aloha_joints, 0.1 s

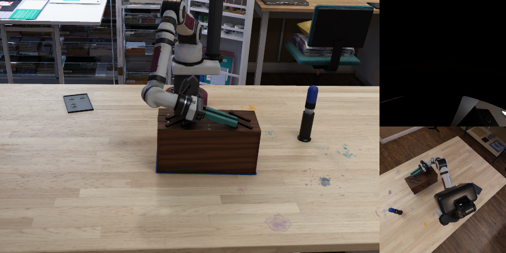R joints 17 55 84 41 101 11, 478 95 175, 12 95 -28, -99 14 4, 13. Camera 1669 -161 808, -87 9 -48, 8 100 4
[0.298, 0.968, 1.463, 0.721, 1.770, 0.195, 0.16]

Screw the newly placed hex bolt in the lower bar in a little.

[0.293, 0.957, 1.442, 0.686, 1.776, 0.181, 0.22]
